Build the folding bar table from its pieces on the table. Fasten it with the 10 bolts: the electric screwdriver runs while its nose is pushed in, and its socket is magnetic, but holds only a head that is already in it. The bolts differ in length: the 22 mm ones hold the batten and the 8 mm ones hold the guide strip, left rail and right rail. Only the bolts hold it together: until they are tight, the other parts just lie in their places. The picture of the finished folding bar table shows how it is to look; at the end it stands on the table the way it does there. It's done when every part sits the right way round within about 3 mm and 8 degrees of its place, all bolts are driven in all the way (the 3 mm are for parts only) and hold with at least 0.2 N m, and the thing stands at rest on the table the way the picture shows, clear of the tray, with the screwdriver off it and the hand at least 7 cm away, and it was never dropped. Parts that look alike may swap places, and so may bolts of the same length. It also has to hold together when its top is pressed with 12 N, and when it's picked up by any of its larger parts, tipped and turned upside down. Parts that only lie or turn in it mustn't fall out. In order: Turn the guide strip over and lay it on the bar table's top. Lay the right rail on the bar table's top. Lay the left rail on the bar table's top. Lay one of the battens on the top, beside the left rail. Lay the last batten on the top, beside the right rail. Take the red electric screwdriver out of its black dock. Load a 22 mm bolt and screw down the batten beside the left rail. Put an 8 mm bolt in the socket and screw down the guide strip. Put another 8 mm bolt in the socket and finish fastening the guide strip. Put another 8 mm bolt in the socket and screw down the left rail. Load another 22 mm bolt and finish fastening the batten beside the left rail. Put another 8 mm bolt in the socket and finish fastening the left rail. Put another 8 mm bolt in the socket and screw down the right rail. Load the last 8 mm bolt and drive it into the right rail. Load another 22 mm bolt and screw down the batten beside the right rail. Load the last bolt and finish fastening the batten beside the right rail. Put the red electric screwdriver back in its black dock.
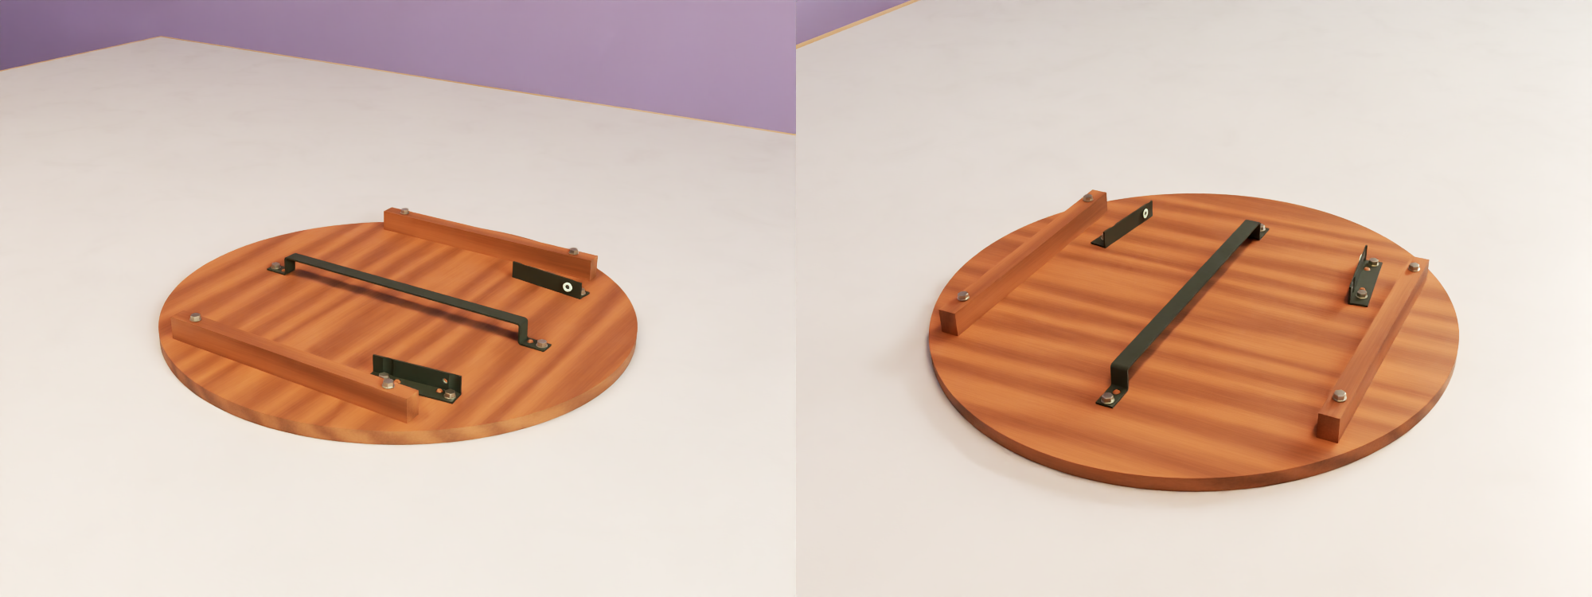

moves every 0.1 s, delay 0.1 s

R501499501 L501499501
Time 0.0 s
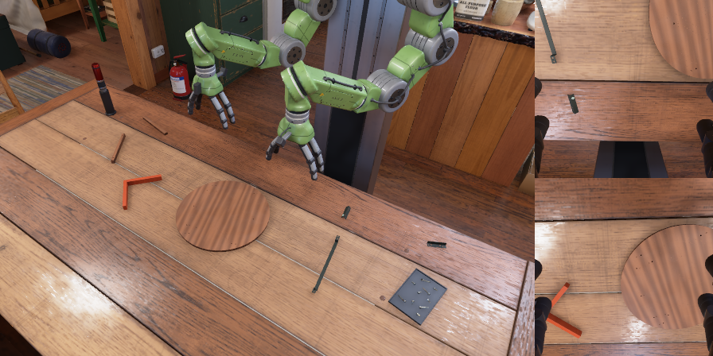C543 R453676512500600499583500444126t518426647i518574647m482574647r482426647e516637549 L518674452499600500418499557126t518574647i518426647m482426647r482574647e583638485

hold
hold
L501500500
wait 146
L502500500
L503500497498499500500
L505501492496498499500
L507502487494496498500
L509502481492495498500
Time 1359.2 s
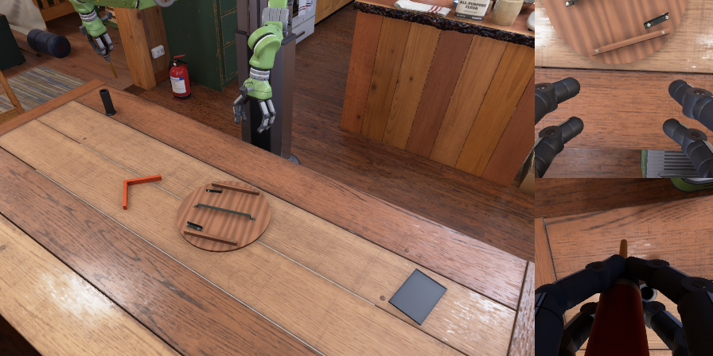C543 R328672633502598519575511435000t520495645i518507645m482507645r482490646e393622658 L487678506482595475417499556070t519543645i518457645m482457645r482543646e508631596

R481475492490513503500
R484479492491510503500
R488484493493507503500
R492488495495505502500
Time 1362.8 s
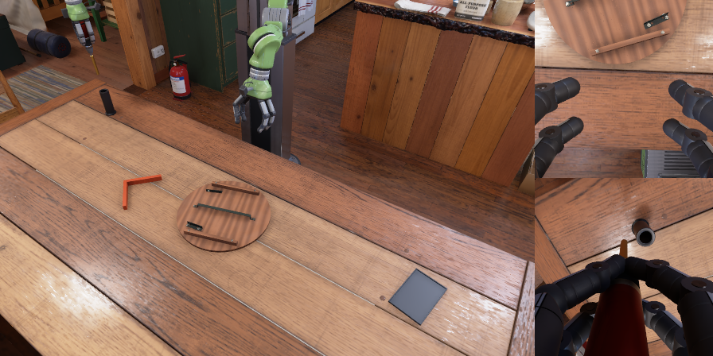C543 R318661627500600500557500418000t520495645i518507645m482507645r482490646e386615658 L487678506482595475417499556070t519543645i518457645m482457645r482543646e508631596

R508507487
R509509485501500501500
R509510485
R508511487
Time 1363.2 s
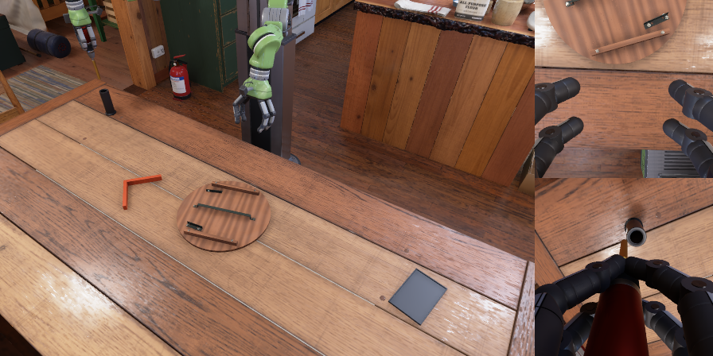C543 R321665621499600501557501418000t520495645i518507645m482507645r482490646e388617655 L487678506482595475417499556070t519543645i518457645m482457645r482543646e508631596

R506512490
R505513493
R504515497
R502517499
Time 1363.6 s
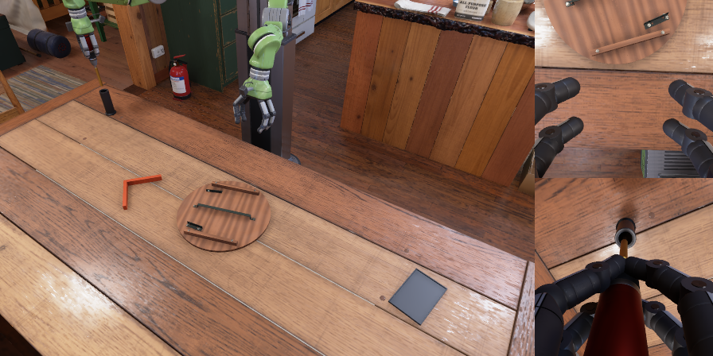C543 R323670616499600501557502418000t520495645i518507645m482507645r482490646e389619654 L487679506482595475417499556070t519543645i518457645m482457645r482543646e508631596

R501519500
R501521501
R501525501
R501528502
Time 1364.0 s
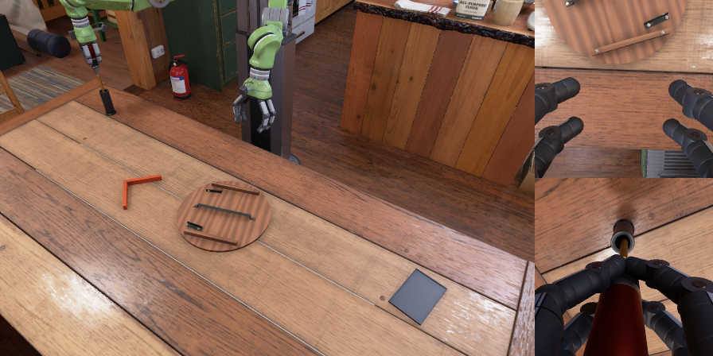C543 R323679616499600501557501418000t520495645i518507645m482507645r482490646e390623654 L487678506482595475417499556070t519543645i518457645m482457645r482543646e508631596

R500528502
R500527501
R501525501
R502522501
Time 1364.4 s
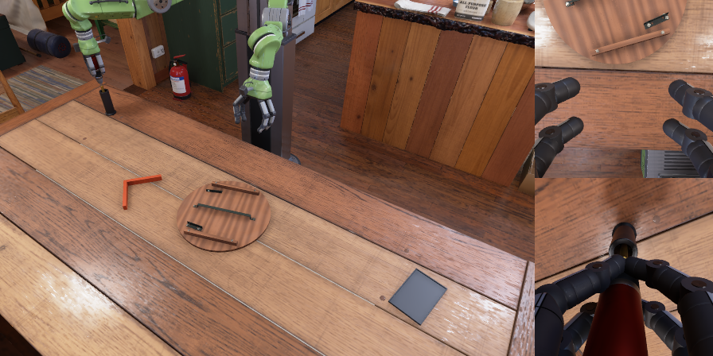C543 R323691616499600501557501418000t520495645i518507645m482506645r482491645e390628654 L487678506482595475417499556070t519543645i518457645m482457645r482543646e508631596

R502517501
R502512501
R502508500
R501505500
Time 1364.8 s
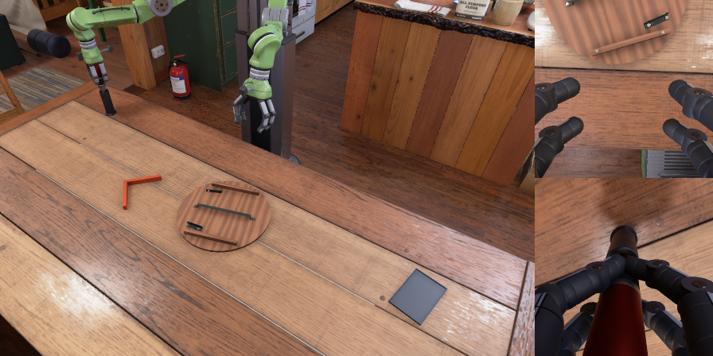C543 R323700616499600501557501418000t520495645i518507645m482506645r482491645e390631654 L487678506482595475417499556070t519543645i518457645m482457645r482543646e508631596

R501503500
R501501501
hold
hold
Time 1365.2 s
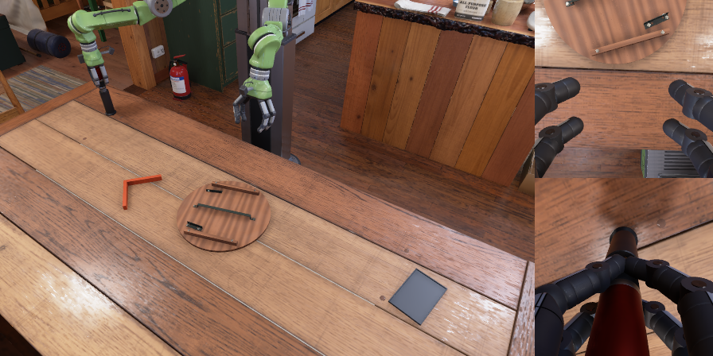C543 R323702616498600501557501418000t520495645i518507645m482506645r482491645e390632654 L487678506482595475417499556070t519543645i518457645m482457645r482543646e508631596

R500499500
hold
hold
hold
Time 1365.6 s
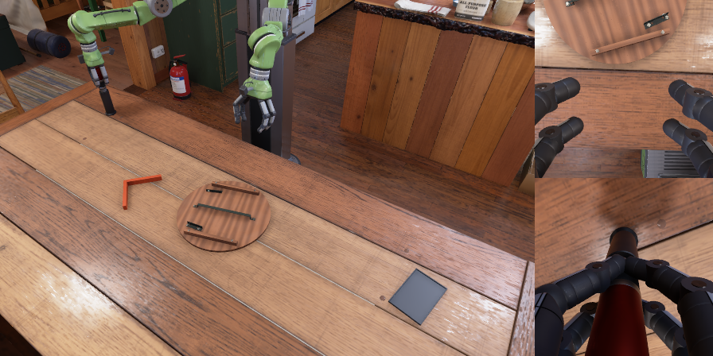C543 R323702616499600501558502418000t520495645i518507645m482506645r482491646e390632654 L487678506482595475417499556070t519543645i518457645m482457645r482543646e508631596

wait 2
Rt499509496
Rt499501498i500495497m500497498r500506497
Rt499488501i500510500m500510501r500493500
Rt499480501i500518501m500519502r500484501
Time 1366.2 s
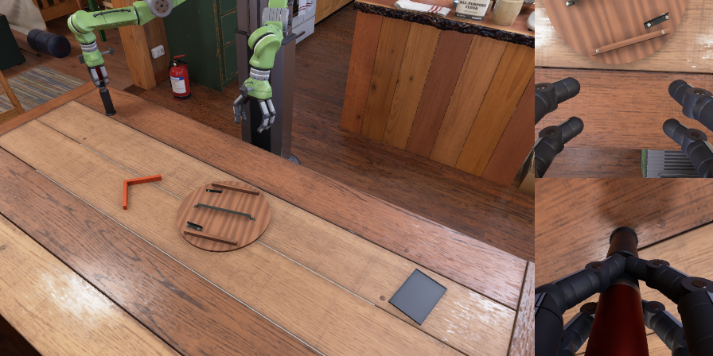C543 R323702616499600501557501418000t521494645i518507645m482507645r482490646e390632654 L487678506482595475417499556070t519543645i518457645m482457645r482543646e508631596

R501499501t499479502i500521502m500520502r500483501
Rt498481501i500514501r500484501
Rt498491500i500505500m500505500r500493500
R501500501t499500500i500501500r500499500
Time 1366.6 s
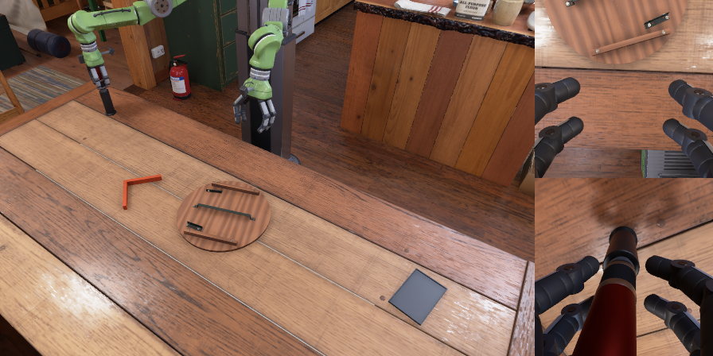C543 R323702616498600501557501418039t519472646i518526646m482526647r482472646e390632654 L487679506482595475417499556070t519543645i518457645m482457645r482543646e508631596

Rr500502500
hold
hold
Rt500501500r500501500
hold
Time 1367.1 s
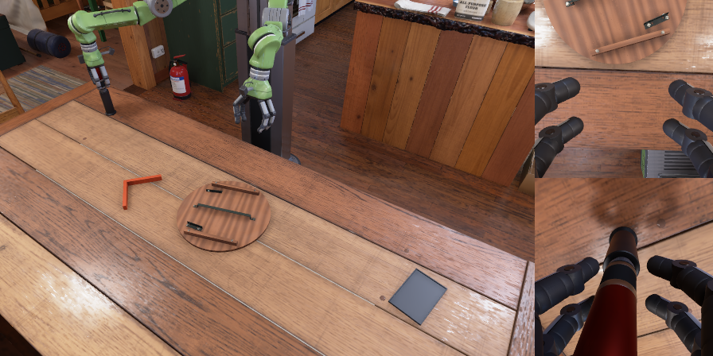C543 R323702616498600501557501418037t518474646i518527646m482526647r482474646e390632654 L487679506482595475417499556070t519543645i518457645m482457645r482543646e508631596

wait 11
Rt500499500i500501500m500501500r500499500
Rt500493500i500506500m500506500r500493500
R501497501t500488500i500512500m500512500r500488500
R501494501t500488500i500512500m500512500r500488500
R500490500
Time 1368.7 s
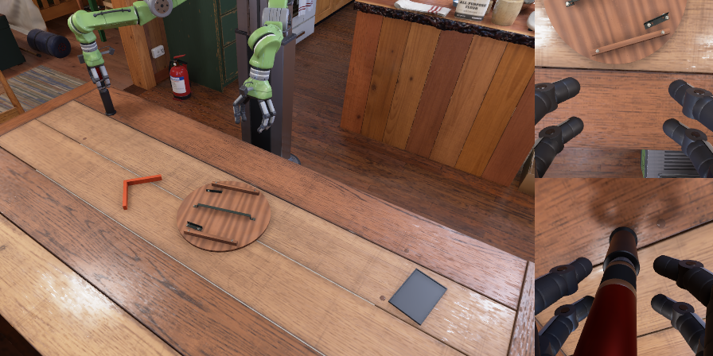C543 R323701616498600501557501418053t518465646i518534646m482534647r482466646e390632654 L487678506482595475417499556070t519543645i518457645m482457645r482543646e508631596

R500484500
R501477500r500498500
R502471501
R502466501
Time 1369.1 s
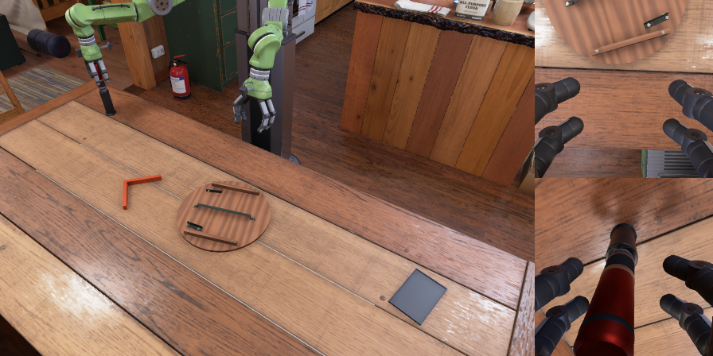C543 R323693616498600501558502418063t518460646i518540646m482539647r482460646e391629655 L487679506482595475417499556070t519543645i518457645m482457645r482543646e508631596

R501463501
R500462501
R500466501
R500471501
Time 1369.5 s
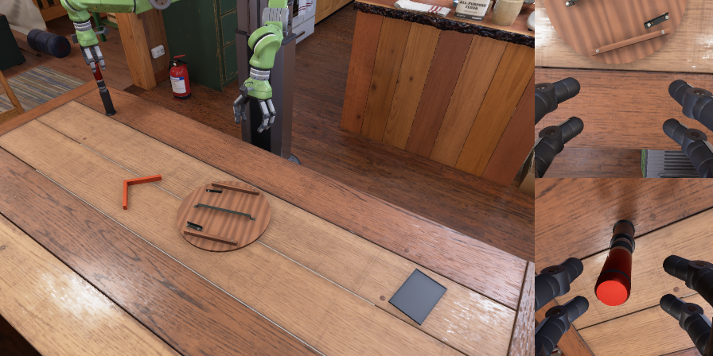C543 R323679616498600500558502418064t518460646i518540646m482539647r482460646e390625655 L487678506482595475417499556070t519543645i518457645m482457645r482543646e508631596

R501478501
R500484501
R500491501
hold
